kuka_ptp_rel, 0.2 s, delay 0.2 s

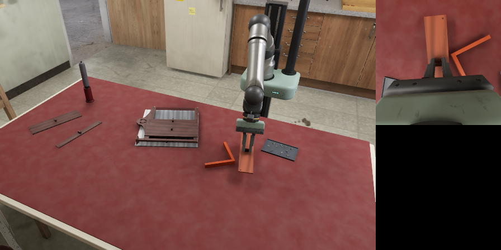R joints 0 49 12 79 -13 29 3, 742 105 835, 40 10 -91, 24 -97 0, 17. Torso joints 455. Base. Camera 1682 259 1616, -74 -34 -58, -41 91 0

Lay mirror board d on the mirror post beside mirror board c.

PTP_REL {A1 8.77, A2 -0.23, A3 6.98, A4 2.89, A5 -0.37, A6 0.38, A7 -12.36}
GRIP(0.0)
